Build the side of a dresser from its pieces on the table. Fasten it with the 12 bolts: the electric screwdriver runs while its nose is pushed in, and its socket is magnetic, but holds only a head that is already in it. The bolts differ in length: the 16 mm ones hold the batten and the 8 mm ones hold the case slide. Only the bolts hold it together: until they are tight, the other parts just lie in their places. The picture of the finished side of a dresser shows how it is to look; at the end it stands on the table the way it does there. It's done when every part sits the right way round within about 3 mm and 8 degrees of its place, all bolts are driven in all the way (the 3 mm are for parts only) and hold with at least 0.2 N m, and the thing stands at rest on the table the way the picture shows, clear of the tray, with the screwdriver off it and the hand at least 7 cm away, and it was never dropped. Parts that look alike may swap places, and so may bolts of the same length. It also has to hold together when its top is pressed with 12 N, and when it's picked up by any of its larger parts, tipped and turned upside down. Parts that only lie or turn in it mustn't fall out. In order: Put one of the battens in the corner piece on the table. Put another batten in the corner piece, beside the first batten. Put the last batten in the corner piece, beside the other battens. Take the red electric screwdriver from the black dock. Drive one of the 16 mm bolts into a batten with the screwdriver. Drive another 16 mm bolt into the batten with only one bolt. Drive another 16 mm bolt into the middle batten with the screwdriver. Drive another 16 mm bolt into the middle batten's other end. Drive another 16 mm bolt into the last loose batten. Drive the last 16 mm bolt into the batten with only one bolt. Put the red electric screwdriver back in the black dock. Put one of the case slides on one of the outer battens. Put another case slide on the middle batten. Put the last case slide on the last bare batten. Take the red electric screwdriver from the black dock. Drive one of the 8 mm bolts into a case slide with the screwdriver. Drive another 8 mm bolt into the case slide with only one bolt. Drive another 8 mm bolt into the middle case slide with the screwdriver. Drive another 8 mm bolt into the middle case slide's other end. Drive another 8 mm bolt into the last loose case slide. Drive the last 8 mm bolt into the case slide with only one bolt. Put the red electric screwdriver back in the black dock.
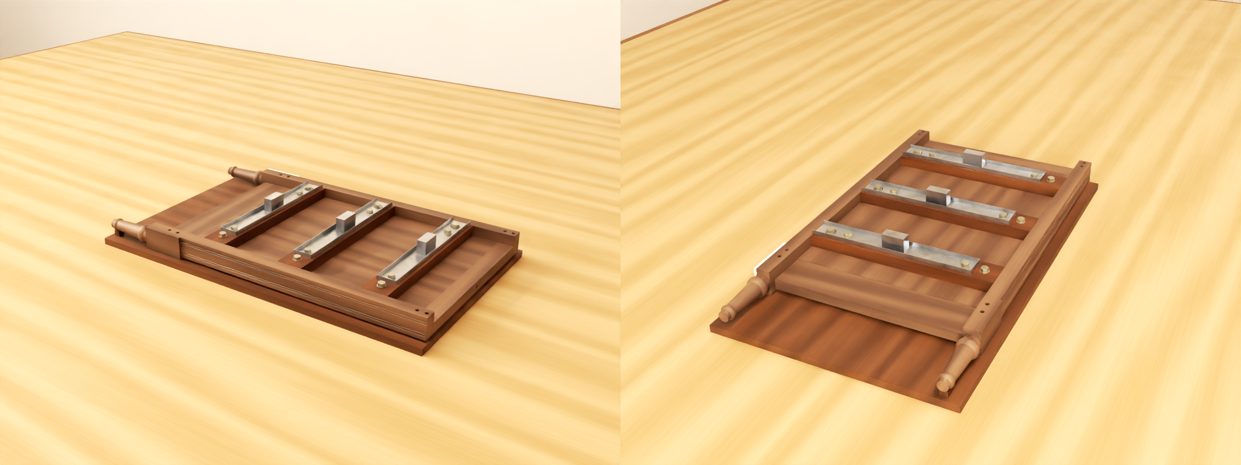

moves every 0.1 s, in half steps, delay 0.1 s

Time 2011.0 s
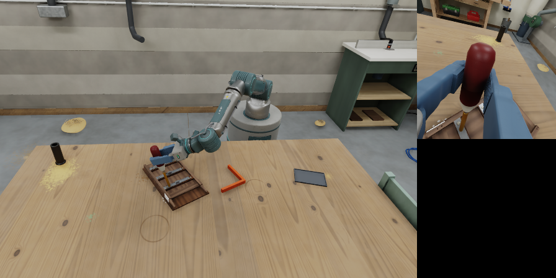C534 R445682477411544513515501599032e543627551

R488500504497500490500
R492496503497498492500
R494490503497500494500
R497480505497500496500
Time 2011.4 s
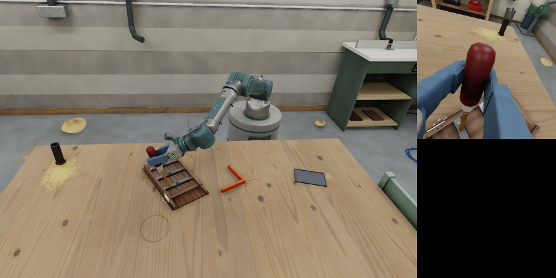C534 R442683477415551512514500599032e540628552

R497478507497500496500
hold
hold
hold
